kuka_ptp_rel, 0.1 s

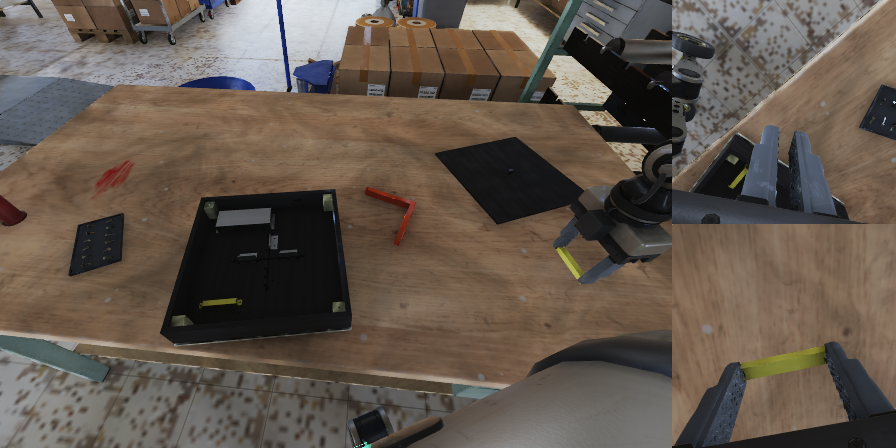R joints 84 113 -104 117 -97 72 110, 226 -503 869, 0 -1 -100, -97 25 0, 63. L joints 119 69 -114 110 -79 91 -40, 399 330 1016, -1 1 -100, 98 19 0, 10. Torso joints 411. Base. Head -20 50. Camera 113 -26 1280, 61 -21 -77, -33 -94 0

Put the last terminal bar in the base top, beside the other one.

R: PTP_REL {A1 0.38, A2 -1.78, A3 -0.35, A4 3.04, A5 -1.12, A6 0.57, A7 0.92}
R: GRIP(50.5)
L: PTP_REL {A1 0.09, A2 -0.06, A3 0.07, A4 -0.09, A5 0.11, A6 0.14, A7 -0.02}
SET_torso({t1 -1.1})
